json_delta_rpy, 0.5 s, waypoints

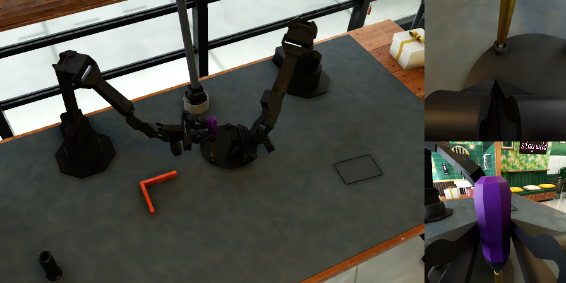R 292 -63 176, 33 94 -11, 94 -33 1, 30. L 311 -9 21, -14 -60 -79, -97 23 0, 0. Camera 1222 -504 1310, -59 28 -76, 43 90 0

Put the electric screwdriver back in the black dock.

{"right": {"position": {"x": 0.0, "y": -1.2, "z": 25.1}, "rotation": {"roll": -0.4, "pitch": -0.1, "yaw": -0.2}, "grip": 0.30}, "left": {"rotation": {"roll": 0.1, "pitch": 0.0, "yaw": 0.0}}}
